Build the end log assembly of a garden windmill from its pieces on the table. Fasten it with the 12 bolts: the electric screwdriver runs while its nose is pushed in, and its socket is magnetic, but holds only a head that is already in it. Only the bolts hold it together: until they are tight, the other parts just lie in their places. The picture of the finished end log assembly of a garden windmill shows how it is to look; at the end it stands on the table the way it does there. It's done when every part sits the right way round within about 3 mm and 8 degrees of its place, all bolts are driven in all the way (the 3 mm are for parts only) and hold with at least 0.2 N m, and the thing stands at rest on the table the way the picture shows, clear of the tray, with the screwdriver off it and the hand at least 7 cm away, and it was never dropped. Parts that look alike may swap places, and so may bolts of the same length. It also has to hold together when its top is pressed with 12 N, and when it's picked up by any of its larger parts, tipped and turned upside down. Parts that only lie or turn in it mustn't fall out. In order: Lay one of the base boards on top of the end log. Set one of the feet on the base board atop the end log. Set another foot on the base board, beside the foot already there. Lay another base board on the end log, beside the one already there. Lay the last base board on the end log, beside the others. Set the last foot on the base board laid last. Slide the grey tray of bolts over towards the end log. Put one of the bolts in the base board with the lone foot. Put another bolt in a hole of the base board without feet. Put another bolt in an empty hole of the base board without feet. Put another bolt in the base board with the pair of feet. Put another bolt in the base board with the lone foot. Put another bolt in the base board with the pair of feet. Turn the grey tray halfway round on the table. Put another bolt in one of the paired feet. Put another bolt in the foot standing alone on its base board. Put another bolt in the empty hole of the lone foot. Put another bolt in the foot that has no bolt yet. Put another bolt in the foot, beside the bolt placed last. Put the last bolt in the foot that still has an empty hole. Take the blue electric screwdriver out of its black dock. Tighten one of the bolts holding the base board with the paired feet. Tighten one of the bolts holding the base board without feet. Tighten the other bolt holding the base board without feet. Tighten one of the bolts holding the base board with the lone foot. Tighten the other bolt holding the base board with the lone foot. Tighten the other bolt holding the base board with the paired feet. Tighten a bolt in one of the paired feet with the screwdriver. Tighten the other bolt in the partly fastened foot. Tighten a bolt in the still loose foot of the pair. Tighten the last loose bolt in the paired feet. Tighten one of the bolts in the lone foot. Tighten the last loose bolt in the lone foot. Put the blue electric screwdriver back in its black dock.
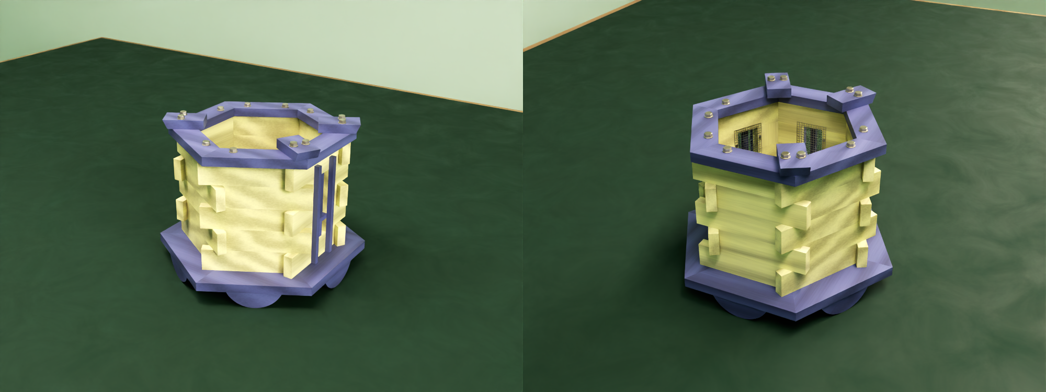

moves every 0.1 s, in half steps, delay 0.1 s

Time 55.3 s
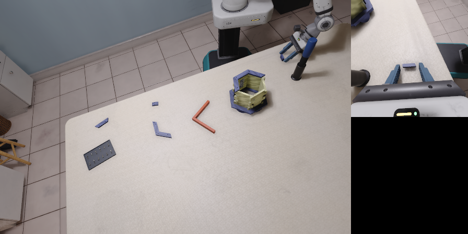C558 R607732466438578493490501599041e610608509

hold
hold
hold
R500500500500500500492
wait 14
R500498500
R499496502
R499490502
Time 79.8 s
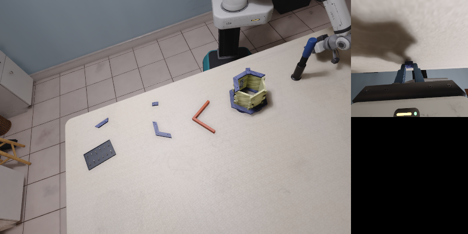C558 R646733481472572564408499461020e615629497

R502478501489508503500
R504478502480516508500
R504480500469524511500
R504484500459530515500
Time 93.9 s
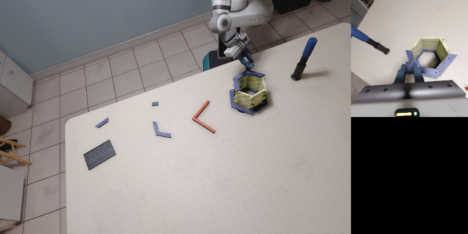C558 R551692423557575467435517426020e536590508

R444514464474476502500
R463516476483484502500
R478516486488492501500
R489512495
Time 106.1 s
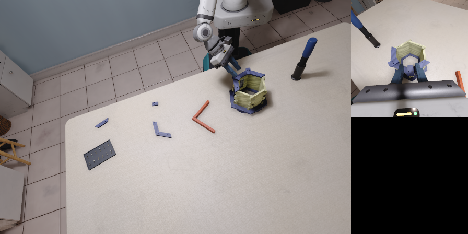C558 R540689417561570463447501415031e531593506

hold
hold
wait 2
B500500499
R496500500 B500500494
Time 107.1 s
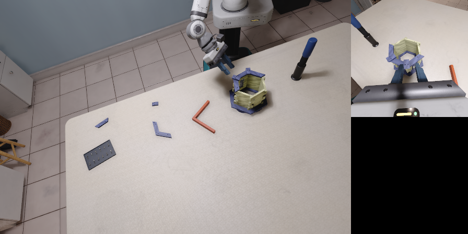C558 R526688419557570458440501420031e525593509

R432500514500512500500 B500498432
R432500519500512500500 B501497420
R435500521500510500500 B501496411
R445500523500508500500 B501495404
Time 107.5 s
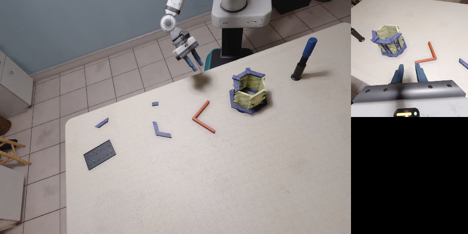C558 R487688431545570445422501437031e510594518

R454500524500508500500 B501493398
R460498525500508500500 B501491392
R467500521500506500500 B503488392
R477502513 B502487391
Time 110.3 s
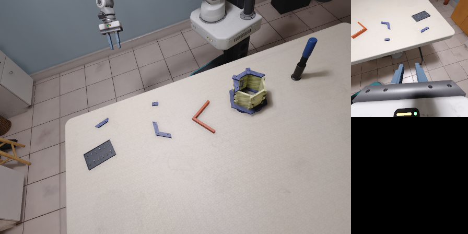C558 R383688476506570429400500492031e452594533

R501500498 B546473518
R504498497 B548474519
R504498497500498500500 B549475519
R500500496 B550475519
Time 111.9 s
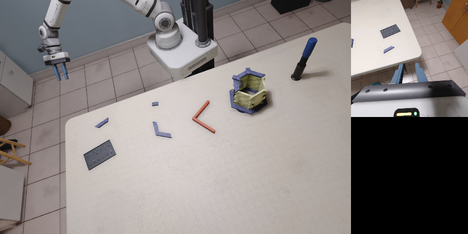C558 R319688431506570429400501492031e387594489

R503498499 B518482519
R503498499 B513483519
R503498499 B508483519
R503498499 B503483519
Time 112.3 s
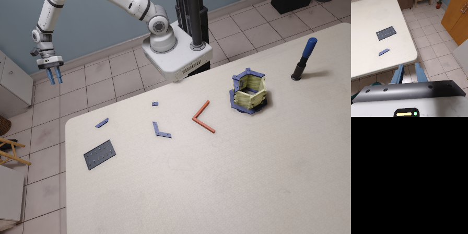C558 R313688427506570429400501492031e381594485

B499483521
R505500496 B497483522
R505500494 B496484525
R509500487500498500500 B496484532
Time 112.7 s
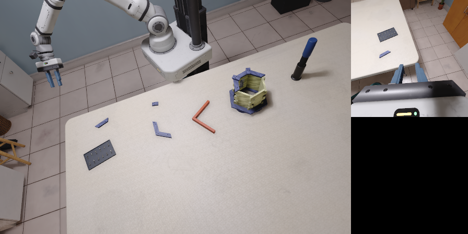C558 R316688421509570430401501488031e382594482

R517500475500494500500 B496485541
R523500465500492500500 B496486551
R530500459500492500500 B497486561
R535500458500492500500 B497488571
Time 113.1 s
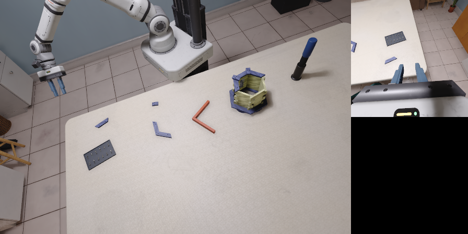C558 R330688402519570432404501473031e386593472

R537500458500492500500 B497489581
R542500458500492500500 B497491590
R543498464500492500500 B498493597
R541500469500492500500 B498495603
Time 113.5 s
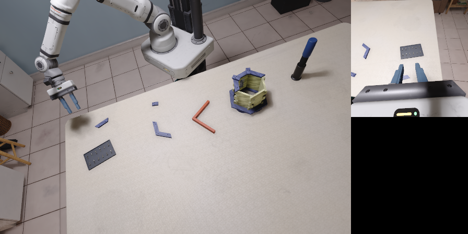C558 R360688376535571438413501452031e397593458

R539500473498492499500 B499496610
R539500477498494499500 B500499614
R535500484500496500500 B501501617
R529500488500496500500 B503503620
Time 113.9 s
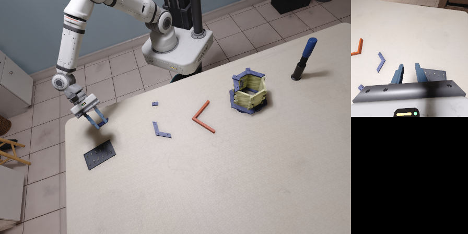C558 R400688357550570450429501430031e412593446

R527500491500496500500 B503505624
R524500492 B502507623
B502510617
R497498501500502500500 B501513608
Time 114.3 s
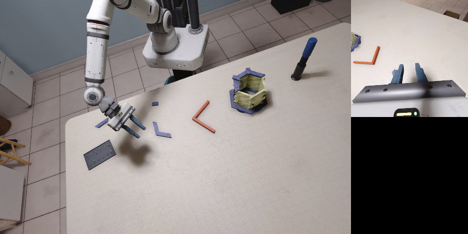C558 R446688347563570466452501412031e431592436

R481500502500504500500 B501515600
R472498501500506500500 B501518593
R469500500500508500500 B501522580
R463502494500510500500 B501524570
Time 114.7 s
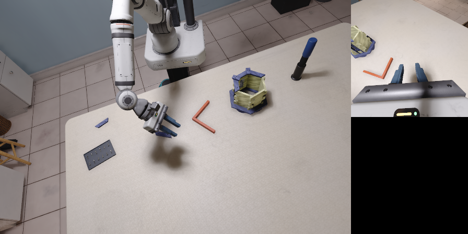C558 R478688348568570479470501405031e445592432

R455498495500510500500 B500525562
R457498491500510500500 B501528547
R453502487500510500500 B498529538
R452498493498508499500 B497530531
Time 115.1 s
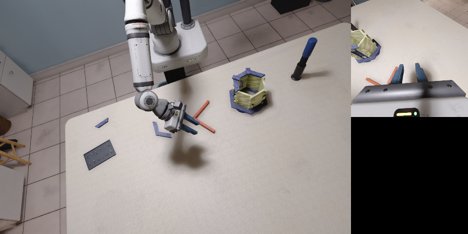C558 R492688349569570484477501403031e451592431

R454498492500508500500 B497532522
R464502491500508500500 B496532515
R463500492500508500500
R464498495500506500500
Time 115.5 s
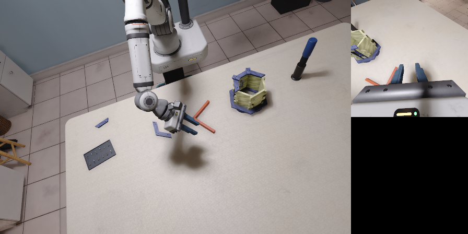C558 R489688348569570483475501403031e450592431

R476500494500504500500
R488500496500504500500
R494500499
hold
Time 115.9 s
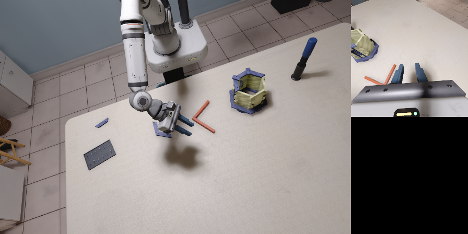C558 R485688348569570481472501404031e448592431

hold
hold
hold
hold
B500500500
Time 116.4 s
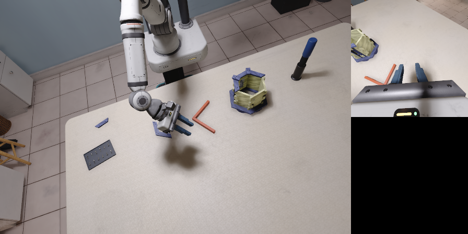C558 R485688348569570481472501404031e448592431

R500508500
R500524500e500524500
R499538502e499542502
R499540502e500546504
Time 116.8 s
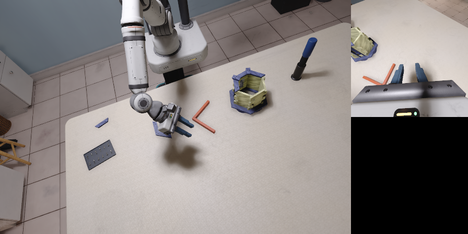C558 R485693348569570481472501404031e448596430

R500530500e500536504
R500516500
hold
hold
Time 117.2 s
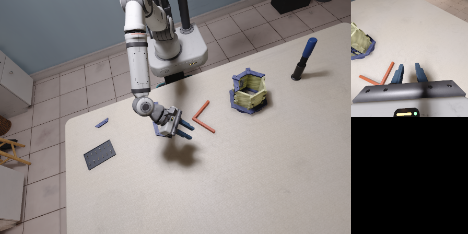C558 R485697348569570481472501404031e448601431

hold
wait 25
R500498500
R500494500
R496488500500502500500
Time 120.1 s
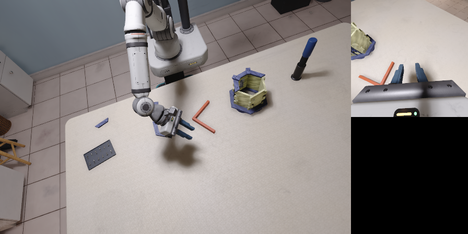C558 R485697348569570481472501404031e448601431

R487486504502506501500
R471488508506512501504
R453494512511522501500
R434500518514532503500
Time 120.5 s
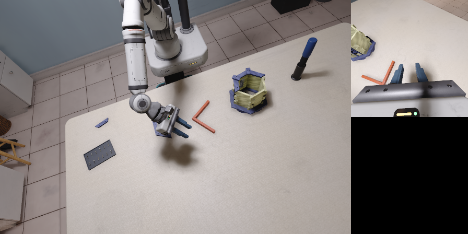C558 R479695349566571477463505407035e446598435

R417510525519542503500
R404518529521546504500
R397526530522548505500
R394526531522550505500
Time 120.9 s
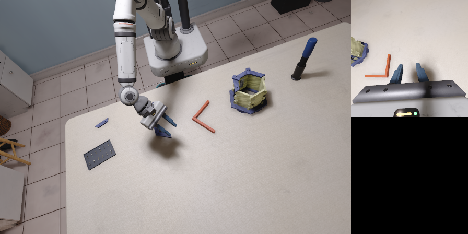C558 R460698354555577468435516426035e441594441

R395526534522552505500
R395524534524550506500
R395522534524550506500
R393524533524550506500
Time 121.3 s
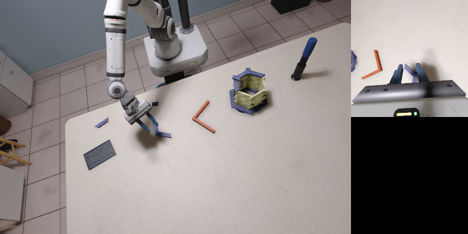C558 R437703361540584464412524459035e435592446

R394524535522550505500
R395524534522550505500
R393524533524552506500
R390524534524552506500
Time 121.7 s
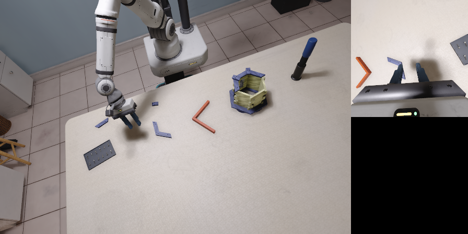C558 R414709367524591466403525499035e429593448

R390524534524550506500
R394524535524550506500
R396524536524550506500
R395524538524550506500
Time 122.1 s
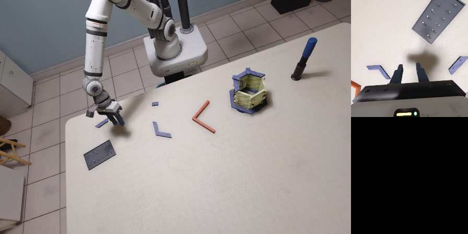C558 R391714374510597476410519538035e421596447

R393524537522552505500
R396524536522550505500
R405524532522546505500
R418524528520540506500
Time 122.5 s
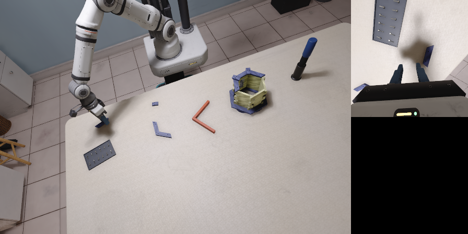C558 R369719381502600490429508570035e411602444

R439522523515530506500
R457516518510522503500
R475512510506512501500
R489508503
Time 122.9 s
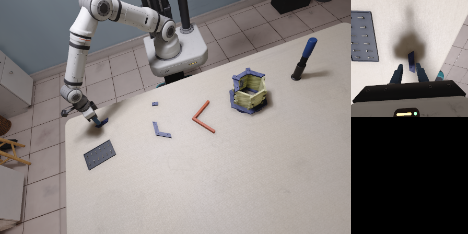C558 R358723385499600498443501582035e405607442

R497504501
R500500500499500502500
hold
hold
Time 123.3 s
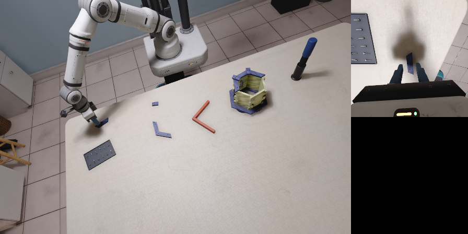C558 R358724385498600498443500582035e405607442

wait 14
R501504503
R503512504
R506522505
R508530506
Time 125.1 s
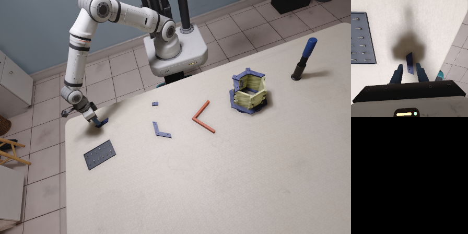C558 R358726385498600499443500582035e405607441

R508534506500498500500
R506534505
R504526505
R504516502
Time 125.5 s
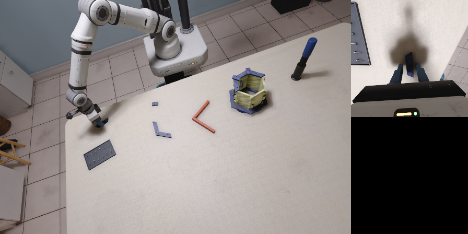C558 R360733387498600499442500581035e403610439

R502508501
R500504500
R500502500
R500500500500500500479
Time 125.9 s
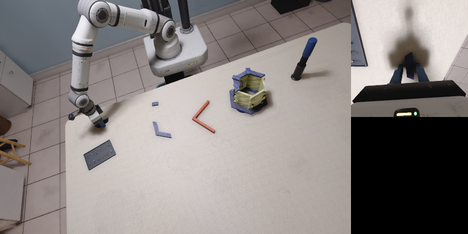C558 R360735387498600499442500582035e403610439

hold
hold
hold
hold
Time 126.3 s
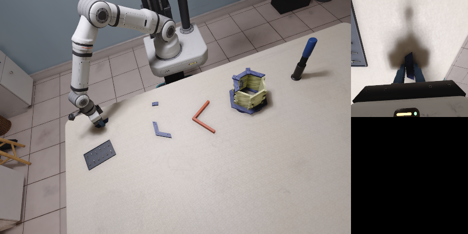C558 R360735387498600499442500582020e403610439

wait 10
R500498500
R500494500
R502488501
R506482501500498500500
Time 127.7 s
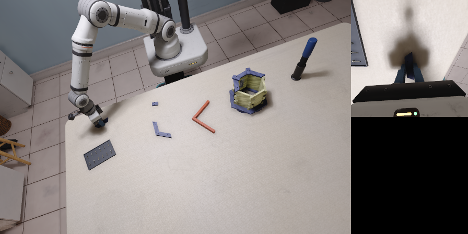C558 R360733387498600499442500582019e404610439

R517476502500494500500
R530472502500490500500
R551470502500484500500
R573472502501478498500
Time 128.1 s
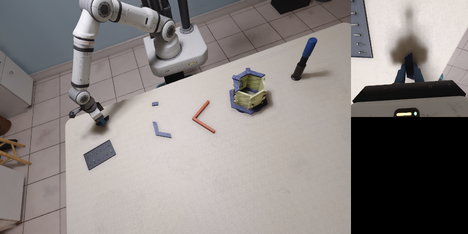C558 R367728387498600498436500577019e409605442

R590476504501474498500
R601478505500470500500
R605478505500468500500
R608478504501466498500
